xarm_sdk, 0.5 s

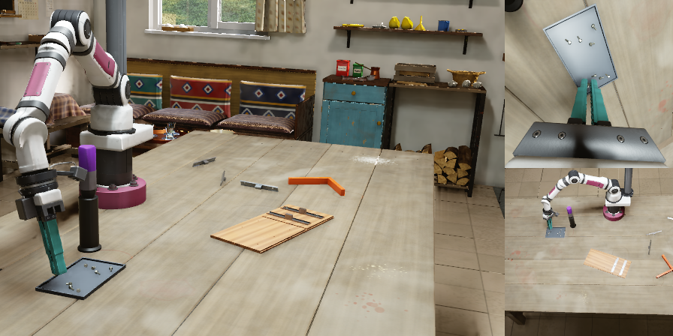R 162 -485 795, 26 -5 -96, 83 -49 25, 6. Camera 752 -1339 1242, -26 93 -25, 96 28 4
arm.set_servo_cartesian([161.8, -485.4, 794.8, 165.3, -4.8, 60.5])
arm.set_gripper_position(65)

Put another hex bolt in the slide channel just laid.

arm.set_servo_cartesian([158.0, -471.0, 794.5, 159.1, -44.8, 36.1])
arm.set_gripper_position(0)
